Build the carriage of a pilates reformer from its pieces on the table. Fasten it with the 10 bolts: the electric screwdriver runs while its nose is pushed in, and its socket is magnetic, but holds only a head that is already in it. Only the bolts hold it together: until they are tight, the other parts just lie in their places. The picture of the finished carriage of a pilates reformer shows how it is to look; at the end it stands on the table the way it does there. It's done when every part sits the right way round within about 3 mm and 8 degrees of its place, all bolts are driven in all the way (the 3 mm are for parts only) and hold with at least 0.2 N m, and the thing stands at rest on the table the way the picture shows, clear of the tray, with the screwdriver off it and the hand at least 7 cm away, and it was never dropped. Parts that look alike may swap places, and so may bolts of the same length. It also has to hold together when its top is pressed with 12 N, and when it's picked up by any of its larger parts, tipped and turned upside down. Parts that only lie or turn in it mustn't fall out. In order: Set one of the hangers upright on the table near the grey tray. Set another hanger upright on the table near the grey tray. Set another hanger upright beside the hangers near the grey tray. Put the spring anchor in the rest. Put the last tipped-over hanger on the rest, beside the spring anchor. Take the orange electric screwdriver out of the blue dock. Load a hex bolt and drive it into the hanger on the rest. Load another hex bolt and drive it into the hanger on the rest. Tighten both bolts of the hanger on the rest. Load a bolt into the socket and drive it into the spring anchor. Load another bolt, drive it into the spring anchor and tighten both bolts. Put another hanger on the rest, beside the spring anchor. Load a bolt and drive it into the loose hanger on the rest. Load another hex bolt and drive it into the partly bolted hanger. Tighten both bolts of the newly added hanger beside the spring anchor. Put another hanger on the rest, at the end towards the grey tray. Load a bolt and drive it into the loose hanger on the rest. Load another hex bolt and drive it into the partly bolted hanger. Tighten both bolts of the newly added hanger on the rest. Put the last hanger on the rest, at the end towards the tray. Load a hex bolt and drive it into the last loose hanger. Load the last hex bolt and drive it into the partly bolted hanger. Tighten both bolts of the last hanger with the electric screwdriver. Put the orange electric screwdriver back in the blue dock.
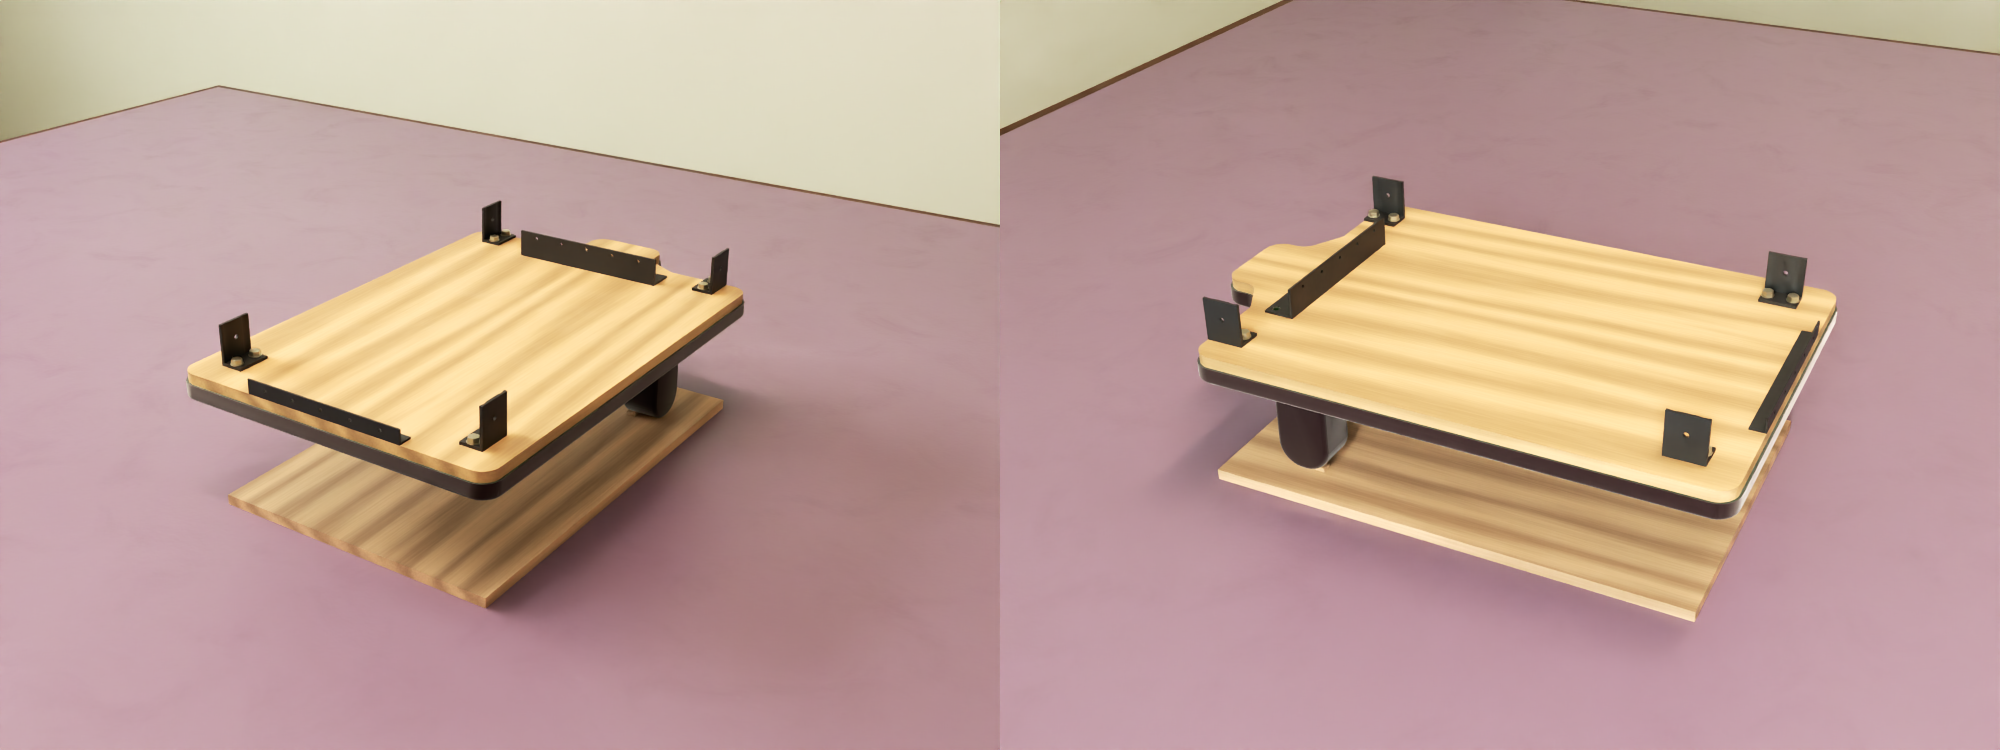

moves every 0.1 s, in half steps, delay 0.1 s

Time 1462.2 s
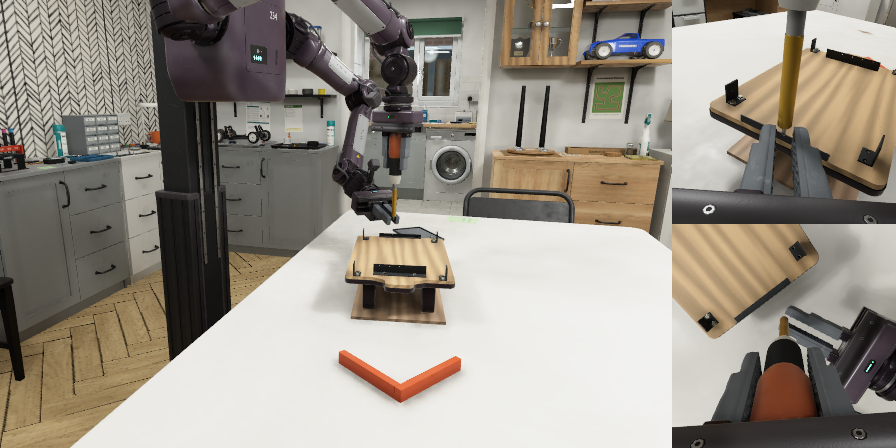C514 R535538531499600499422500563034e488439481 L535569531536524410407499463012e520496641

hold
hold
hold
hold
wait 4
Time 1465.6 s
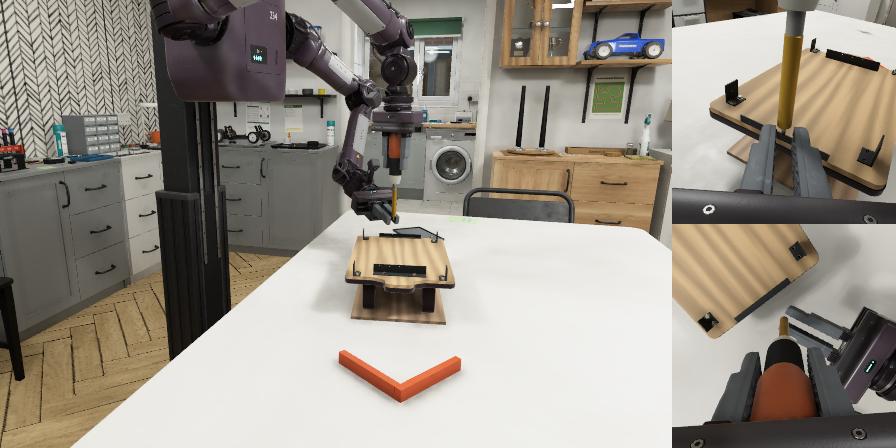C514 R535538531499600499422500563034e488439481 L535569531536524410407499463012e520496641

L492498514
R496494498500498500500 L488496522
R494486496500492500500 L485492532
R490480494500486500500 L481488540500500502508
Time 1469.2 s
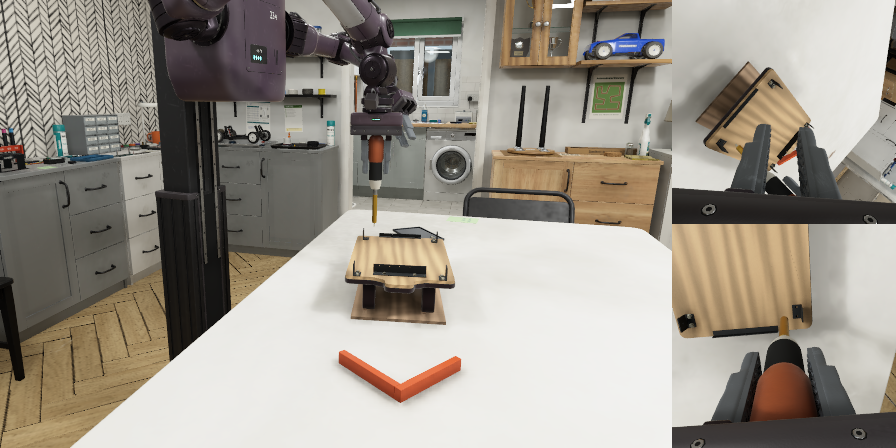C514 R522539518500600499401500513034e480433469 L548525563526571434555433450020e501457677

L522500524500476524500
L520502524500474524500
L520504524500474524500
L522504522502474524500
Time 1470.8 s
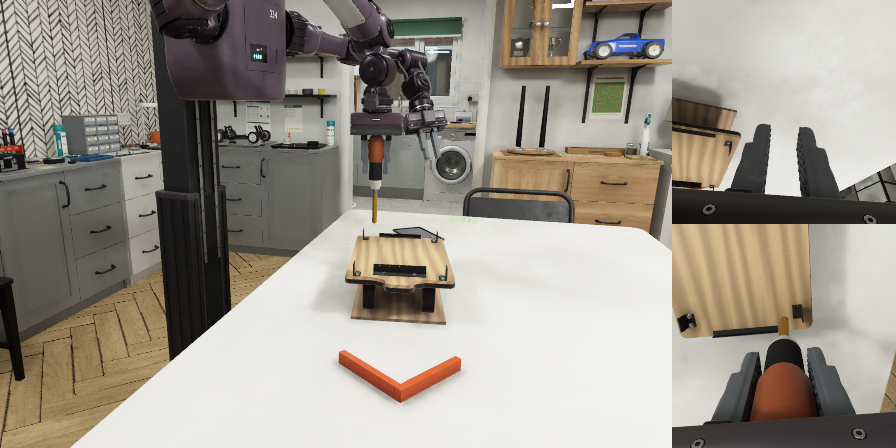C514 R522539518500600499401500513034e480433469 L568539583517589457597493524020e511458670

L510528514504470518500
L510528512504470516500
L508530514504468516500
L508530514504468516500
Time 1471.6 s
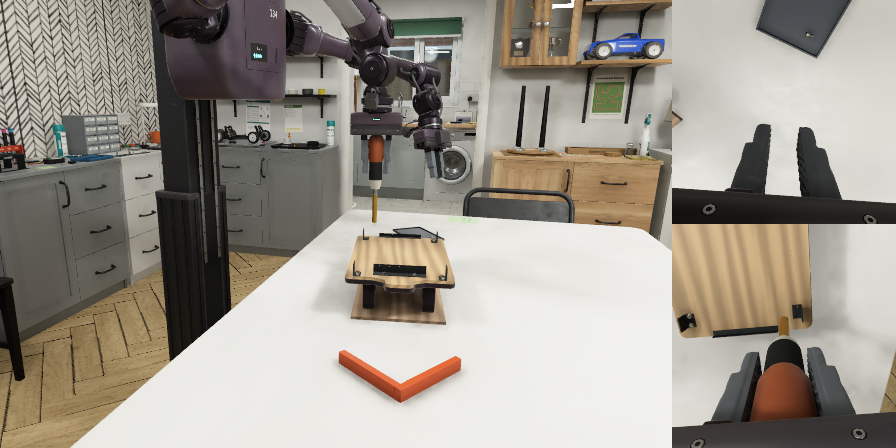C514 R522538518500600499401500513034e480433469 L572552589512594469576511564020e518461664

L502534508506468512500
L504532508506468512500
L504532508506468512500
L504532508506468512500
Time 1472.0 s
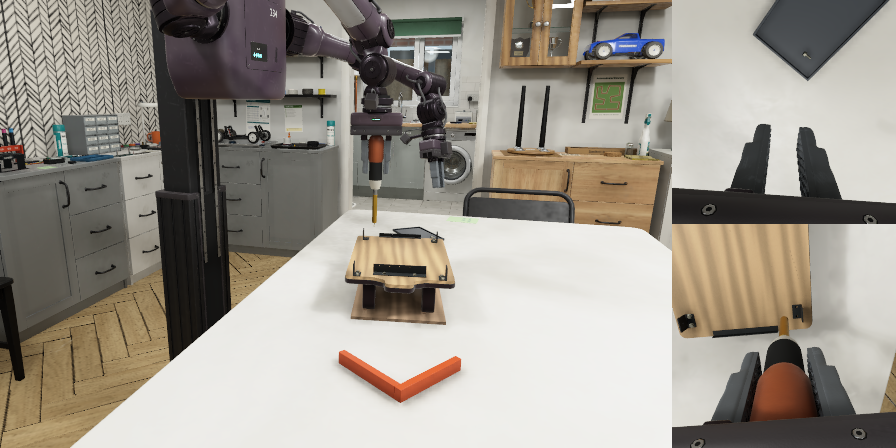C514 R522539518500600499401500513034e480433469 L574561591509597477553515583020e522465659

L500532506506466510500
L500530506506466508500e520512474
L500532506506466508500
L502530506508466508500
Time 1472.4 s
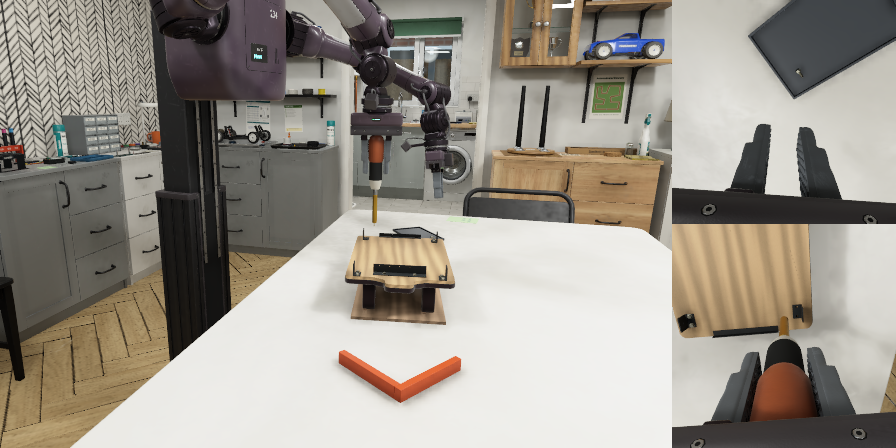C514 R522539518500600499401500513034e480433469 L575568592507598483532514594020e524467655

L500532506508468508500
L500532506506468508500
L496532506508466508500
L496532504508466506500
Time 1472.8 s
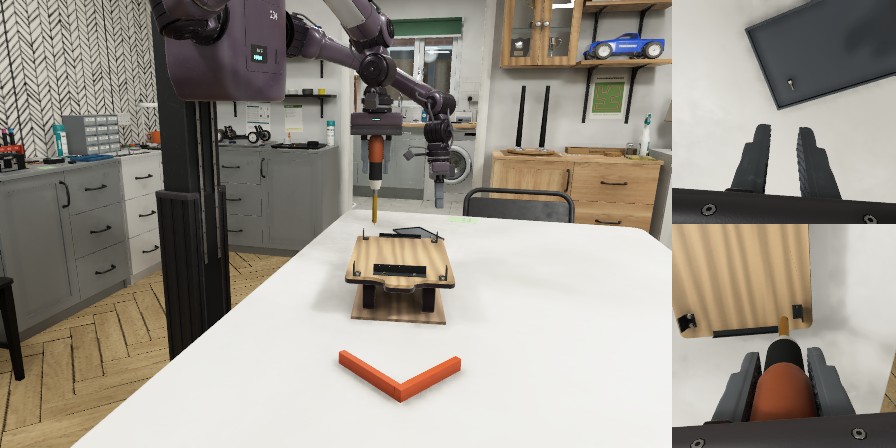C514 R522538518500600499401500513034e480433469 L576575594504599490506510599020e527471650

L496534502508466504500
L496534502508466504500
L496528502508470504500
L498522502506476504500
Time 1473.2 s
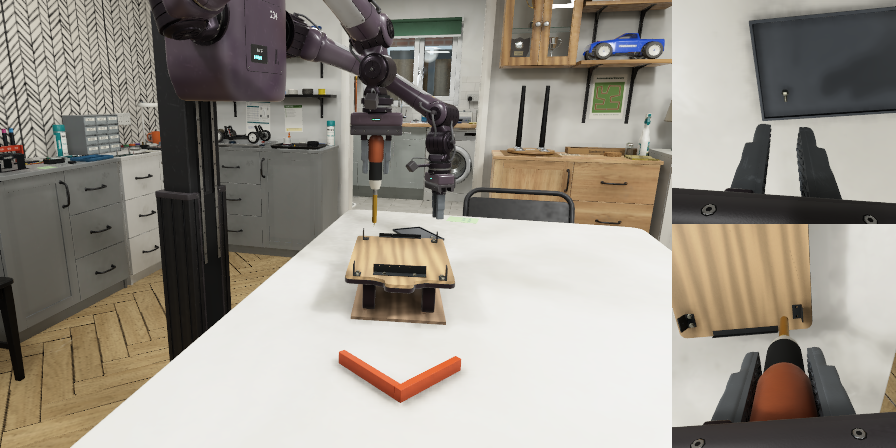C514 R522539518500600499401500513034e480433469 L575584594501600498478503597020e529477643

L498516502504482502500
L498510500502488502500
Le508500484
hold
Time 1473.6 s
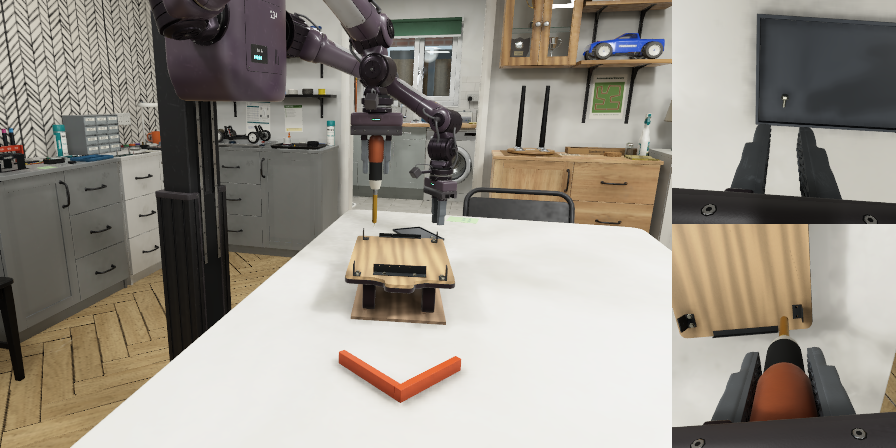C514 R522539518500600499401500513034e480433469 L575587595500600499468500595020e530478640

L498496500
hold
hold
hold
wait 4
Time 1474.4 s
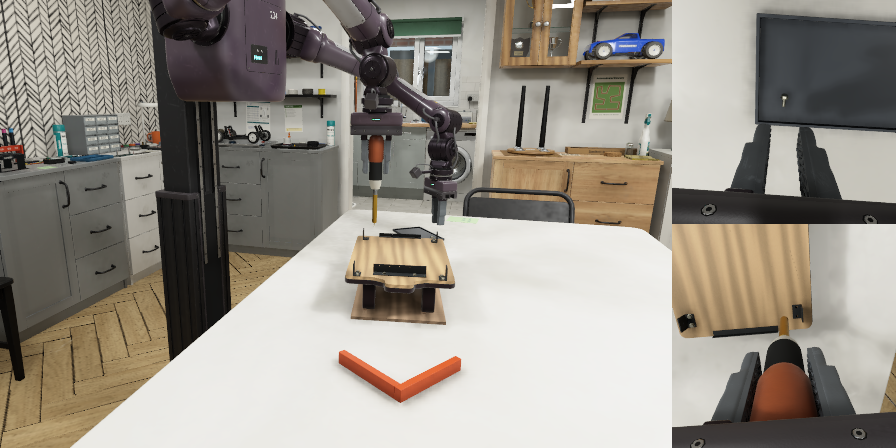C514 R522539518500600499401500513034e480433469 L576587595500600499469501595020e530478640

hold
hold
hold
hold
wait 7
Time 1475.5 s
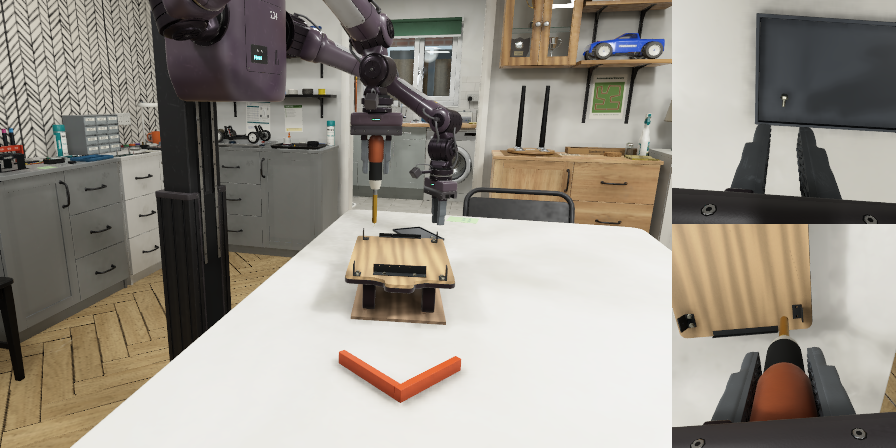C514 R522539518500600499401500513034e480433469 L576587595500600499469501595020e530478640

hold
hold
hold
hold
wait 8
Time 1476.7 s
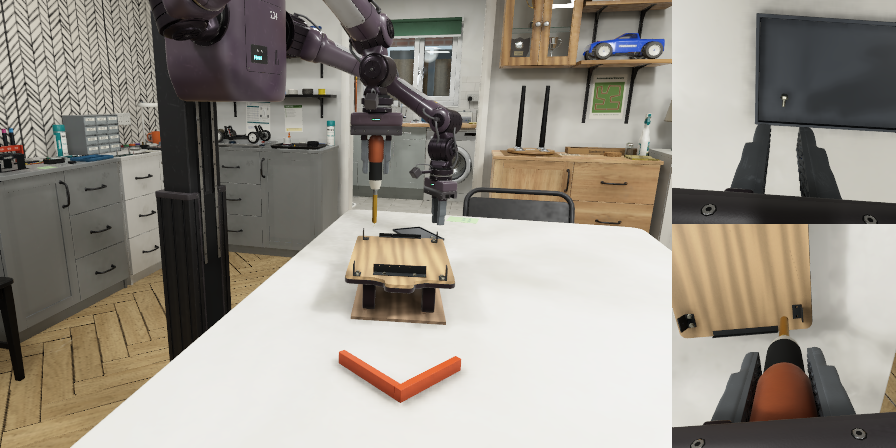C514 R522539518500600499401500513034e480433469 L576587595500600499469501595020e530478640

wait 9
R494498498
R490500498
R484506496
R478510494
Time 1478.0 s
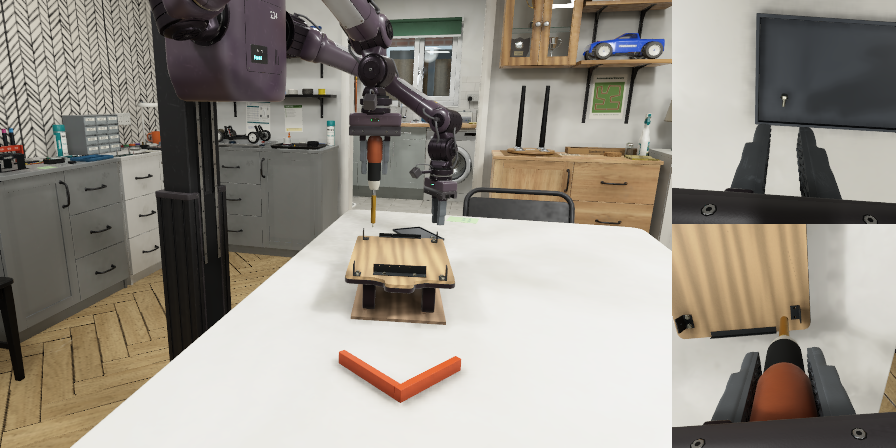C514 R521539518500600499401500513034e480434468 L576587595500600499469501595020e530478640

R478514492
R486516494
R492516498
R494512500
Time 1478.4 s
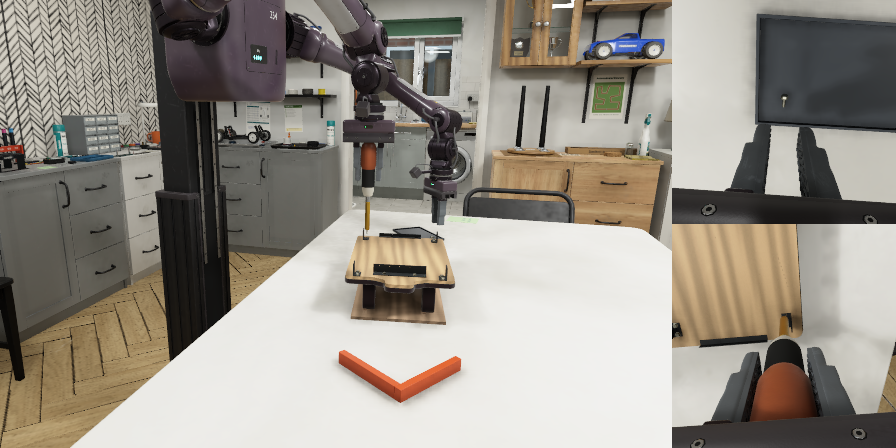C514 R518543517500600499401500513034e479435467 L575587595500600499469501595020e530478640

R496508502
R496504500
R496502498
hold
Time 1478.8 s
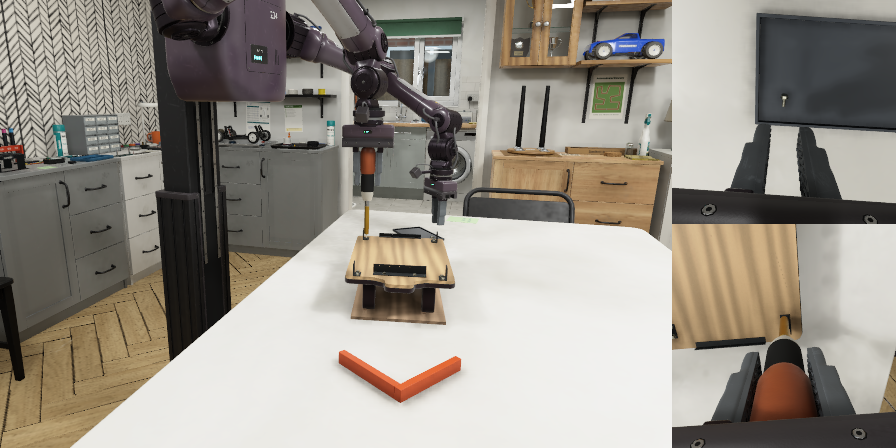C514 R518545517500600498401500513034e480437467 L576587595500600499469501595020e530478640

hold
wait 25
R496498500
R496500500
R498504500
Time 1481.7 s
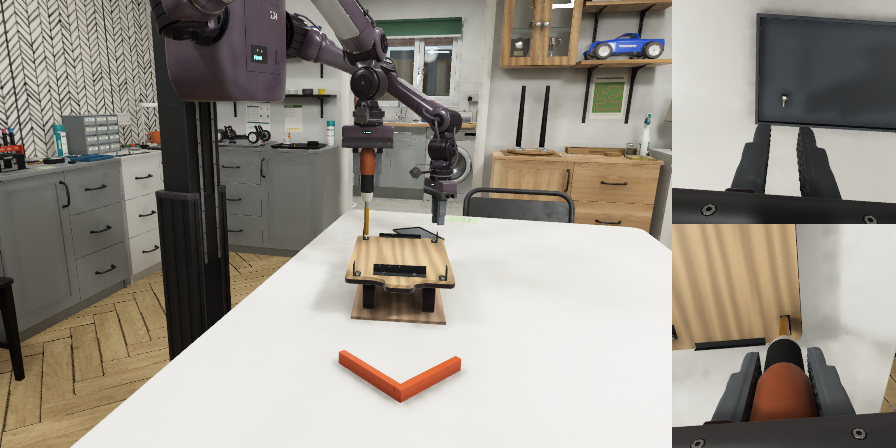C514 R518545517500600499401500513034e480437467 L576587595500600499469501595020e530478640

R498506500
hold
hold
R496496498
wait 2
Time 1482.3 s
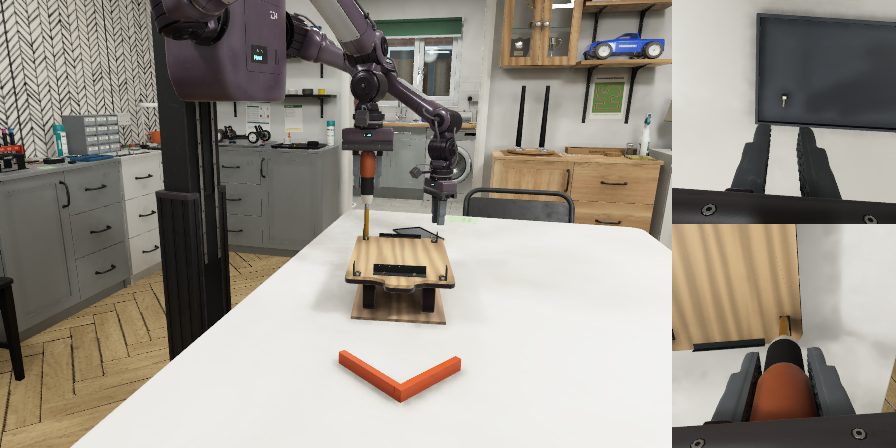C514 R518547517500600499401500513034e480438467 L576587595500600499469501595020e530478640

hold
hold
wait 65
R498500500
R500502500
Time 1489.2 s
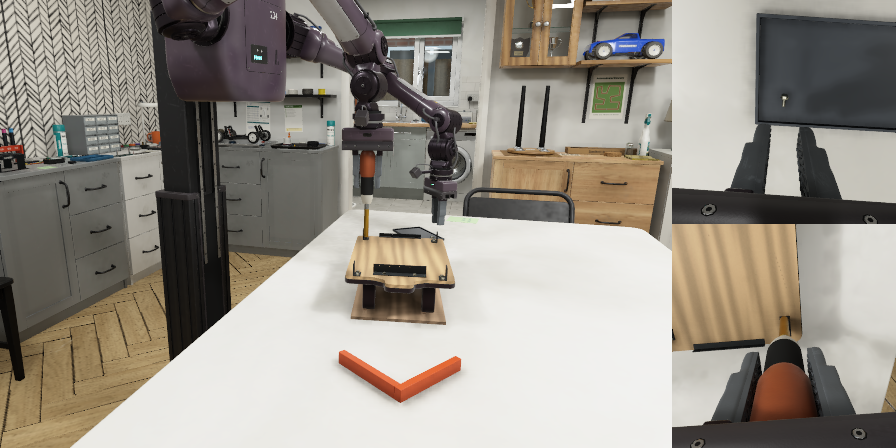C514 R518547517500600499401500513034e480438467 L576587595500600499469501595020e530478640

hold
R498500498
hold
hold
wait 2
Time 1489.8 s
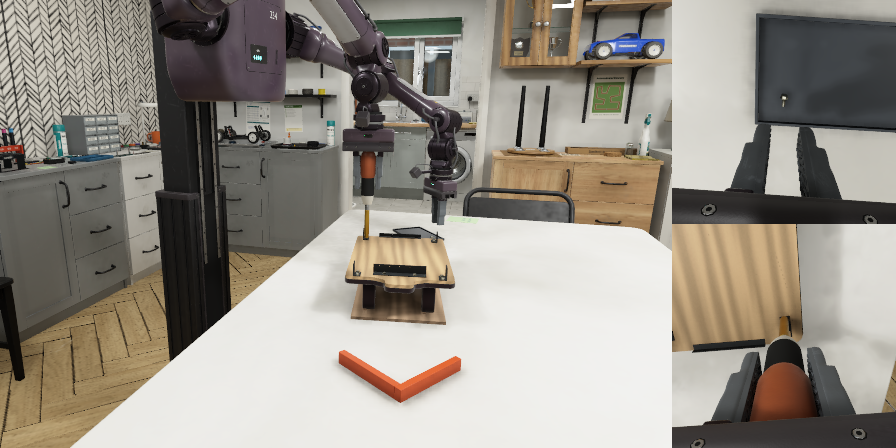C514 R518547517500600499401500513034e481438467 L575587595500600499469501595020e530478640

hold
hold
hold
hold
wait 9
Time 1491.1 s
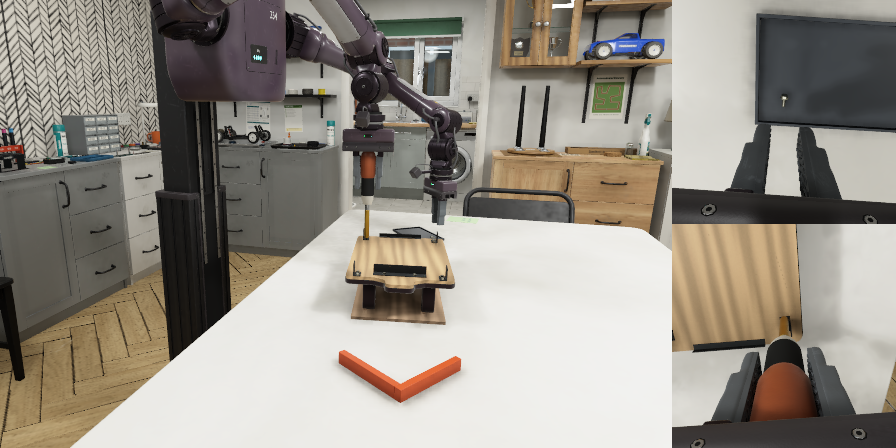C514 R518547517500600499401500513034e481438467 L575587595500600499469501595020e530478640

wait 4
R496502500
R496506500
R496510500
R496510498
R496512498
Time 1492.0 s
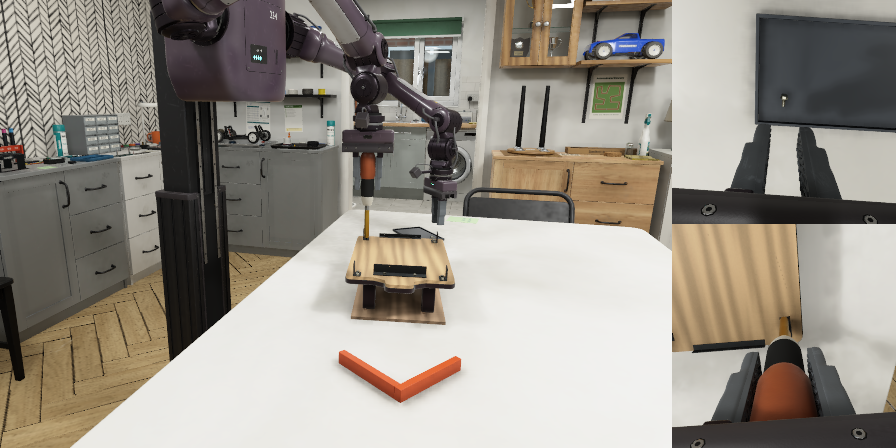C514 R518548518500600498401500513034e481439467 L575587595500600499469501595020e530478640

hold
R496510500
hold
hold
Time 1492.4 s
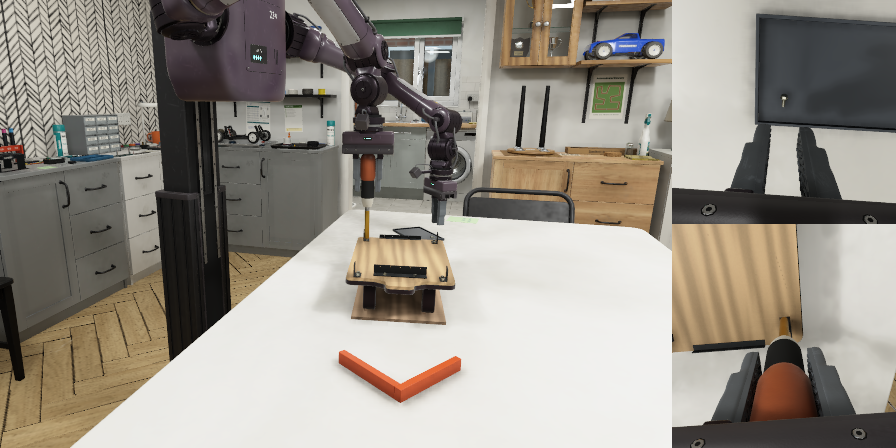C514 R518549517500600498401500513034e481439468 L575587595500600499469501595020e530478640

R496508500
hold
R496508500
hold
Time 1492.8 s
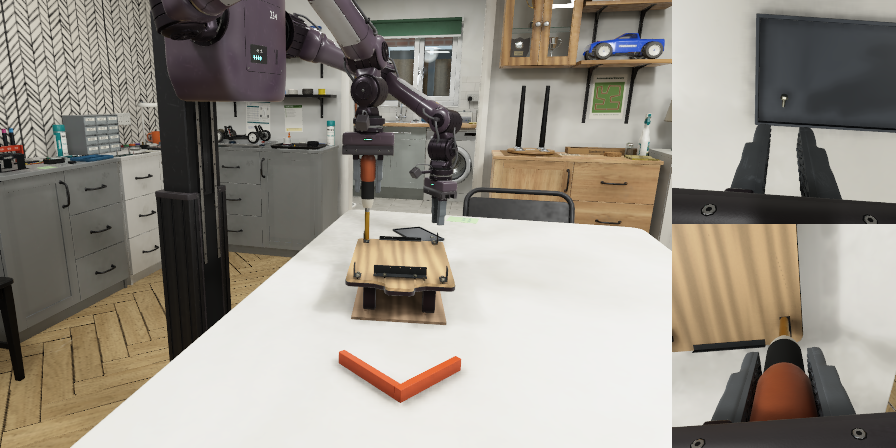C514 R518549517500600498401500513034e481440468 L575587595500600499469501595020e530478640

hold
R496506500
hold
R496506500
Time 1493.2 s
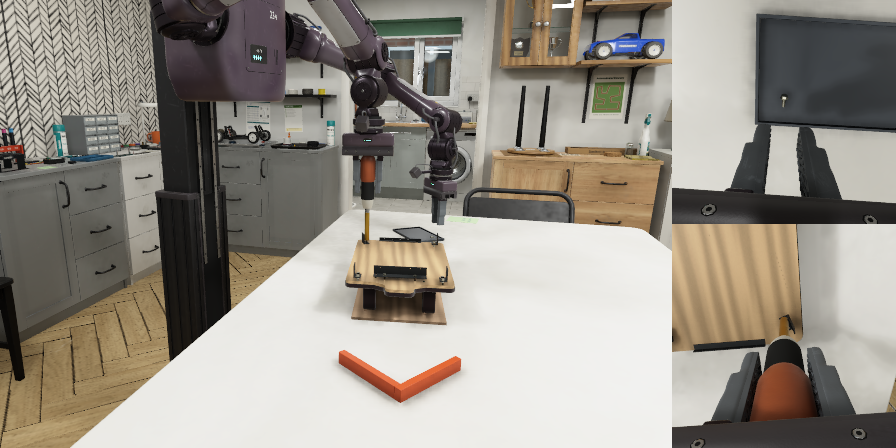C514 R518550517500600498401501513034e481440468 L575587595500600499469501595020e530478640

hold
R496506502
R496506502
R496506502
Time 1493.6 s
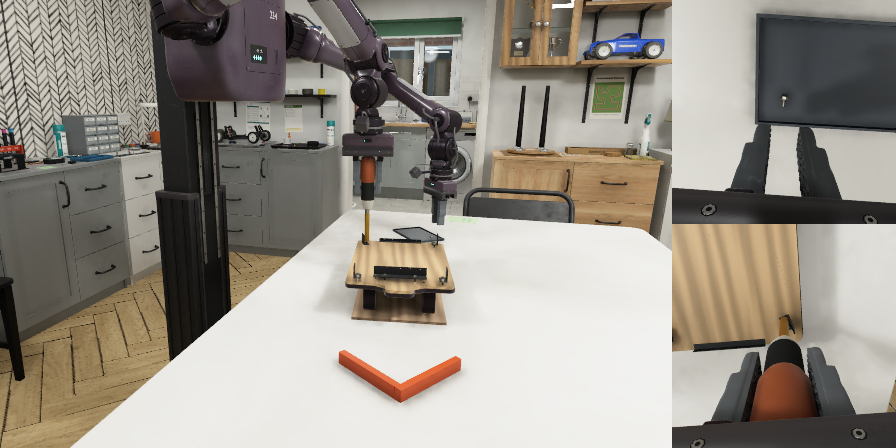C514 R518550517500600498401501513034e481440468 L575587595500600499469501595020e530478640

hold
R498506502
hold
R498506500
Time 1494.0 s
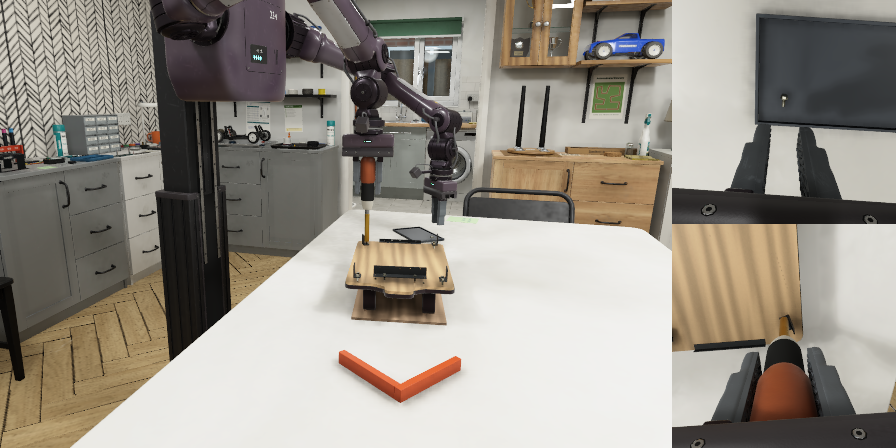C514 R518550518500600498401500513034e482440468 L575587595500600499469501595020e530478640

hold
hold
R496506502
Re504500506
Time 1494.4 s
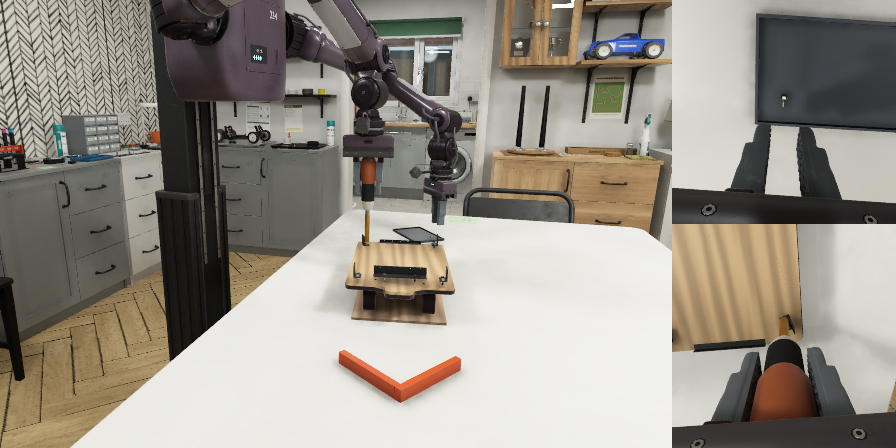C514 R518550517500600498401500513034e482440468 L575587595500600499469501595020e530478640

R496506502
R496506502
R496508502
hold
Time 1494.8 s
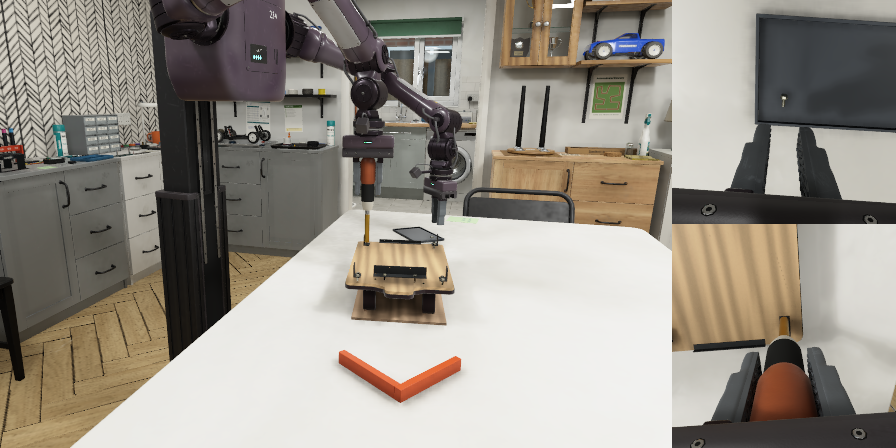C514 R518551518500600498401501513034e482440469 L575587595500600499469501595020e530478640

R496500500
R496490500
R496486500
R496488500
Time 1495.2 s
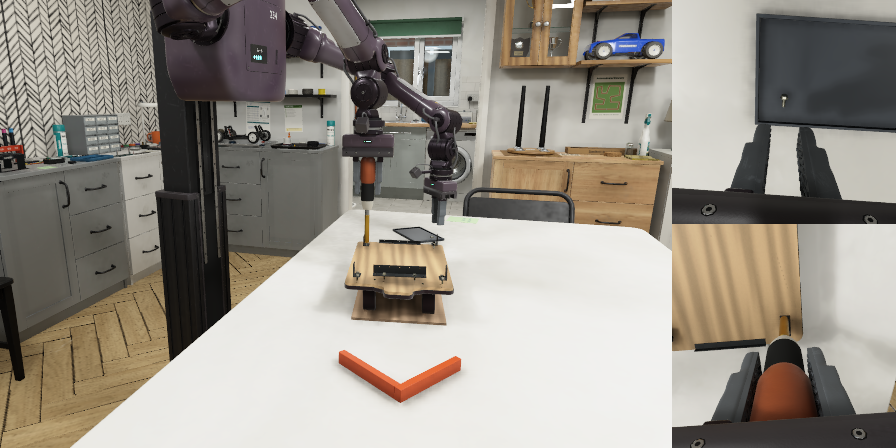C514 R518550518500600498401501513034e481439468 L576587595500600499469501595020e530478640

R496488502
R496484502
R496480502
R496476502
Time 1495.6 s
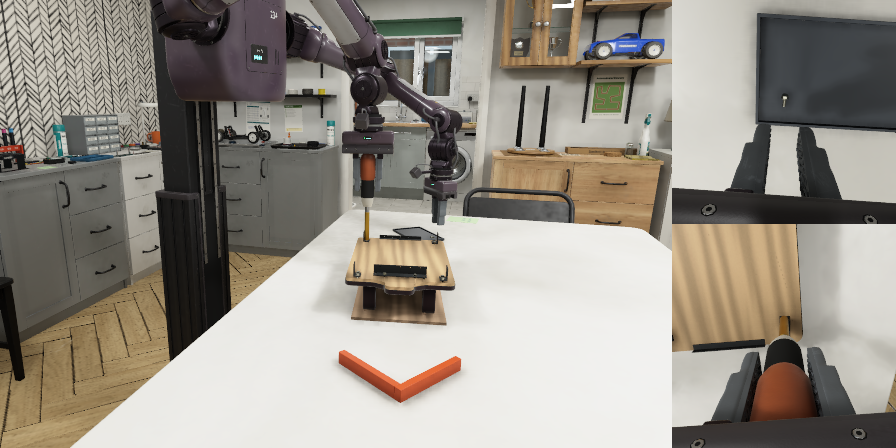C514 R518547518500600498401500513034e481438468 L576587595500600499469500595020e530478640

R498474498
R502472498
R506474500
R512476502
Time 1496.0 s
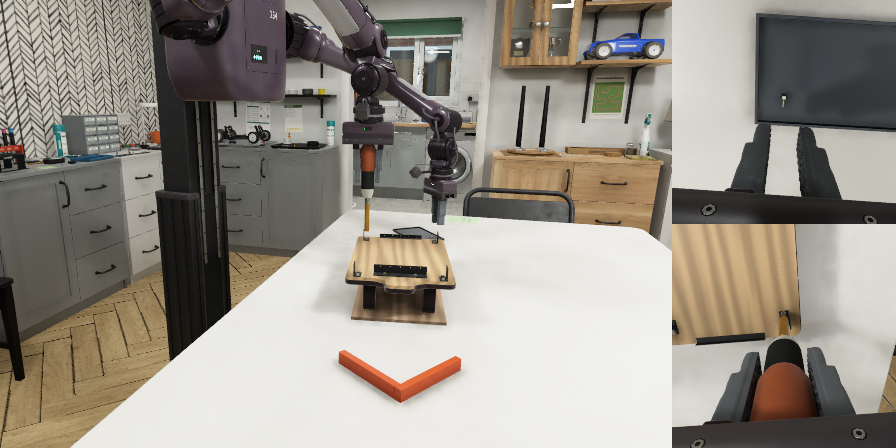C514 R518542518500600499401500513034e480435467 L576587595500600499469501595020e530478640

R514480502
R512486502
R506492502
R502494500
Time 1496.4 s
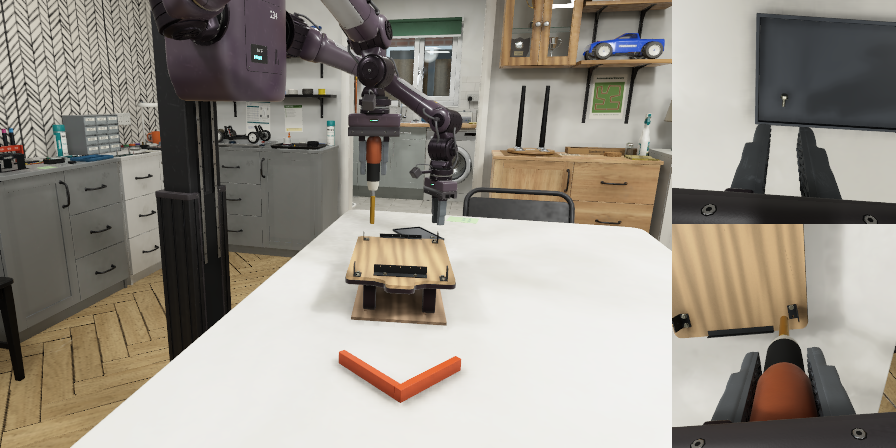C514 R522539518500600499401500513034e480434469 L576587595500600499469501595020e530478640

hold
hold
hold
hold
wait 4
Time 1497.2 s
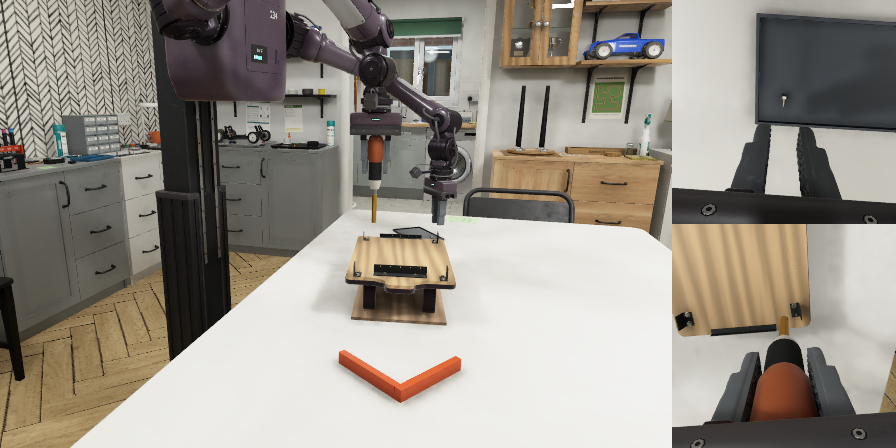C514 R522539519500600499401500513034e480434469 L576587595500600499469501595020e530478640

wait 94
L496498500502500500489
L496502498
L494510496
L490520494
L488528494500502498500
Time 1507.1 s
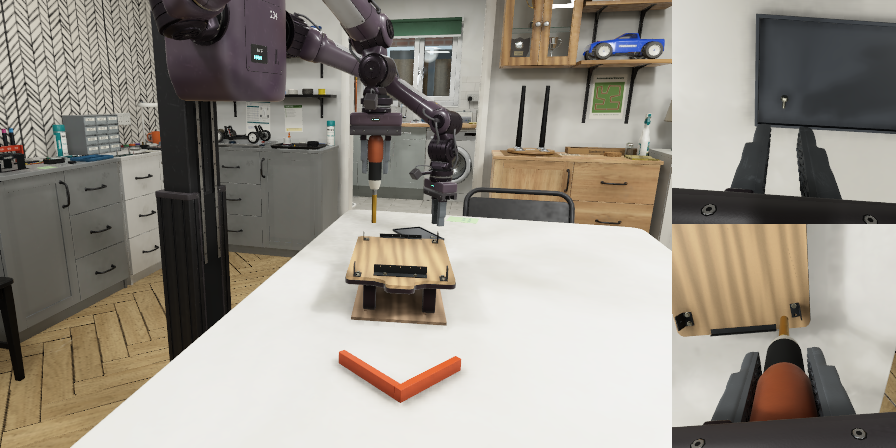C514 R522539518500600499401500513034e480434469 L575589594499600500469500595016e530480638

L490530496
L494526500
L496518500
L498512500
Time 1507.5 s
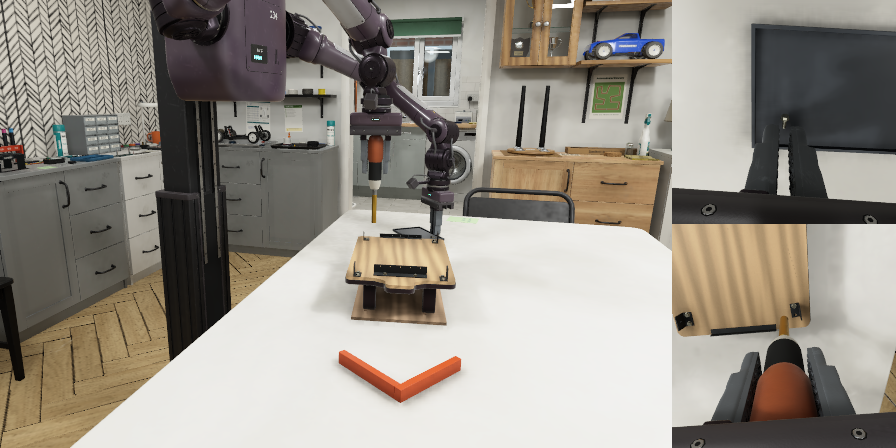C514 R522539519500600499401500513034e480434469 L574595594500600500469500595007e530483637

L498508500
L498504500
hold
hold
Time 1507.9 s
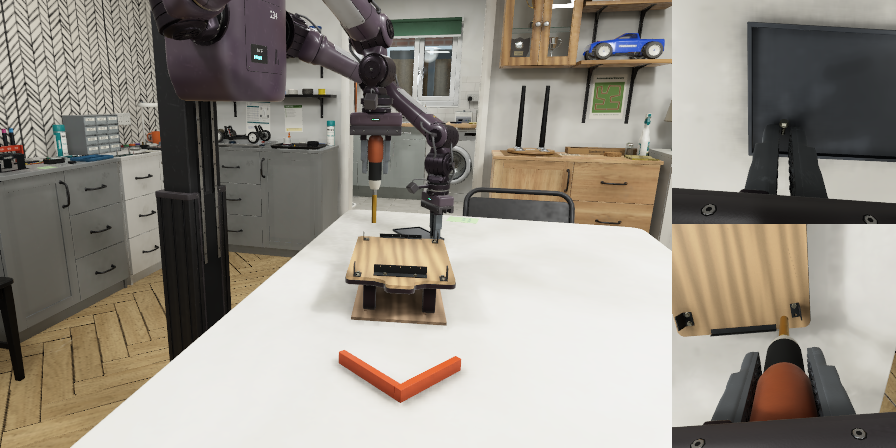C514 R522539519500600499401500513034e480434469 L574597594500600500469500595007e530483636

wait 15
L496498498500500500493
hold
hold
hold
hold
hold
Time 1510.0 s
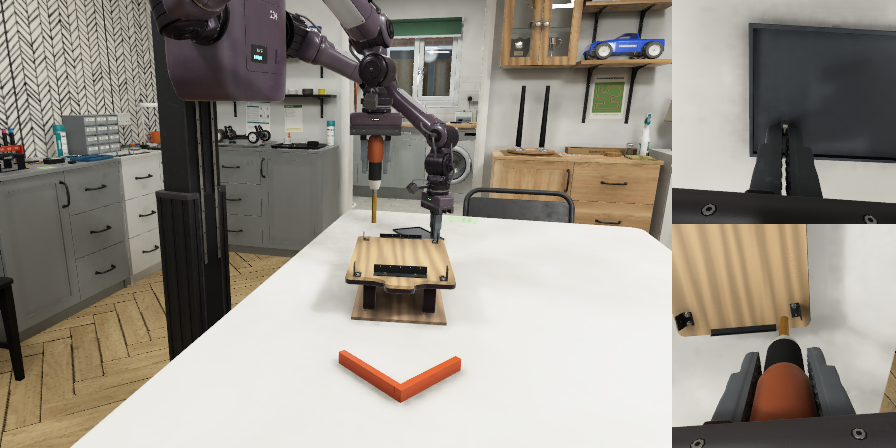C514 R522539518500600499401500513034e480434469 L574597594500600500469500595002e530484636

hold
hold
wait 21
L498494500
L498492500
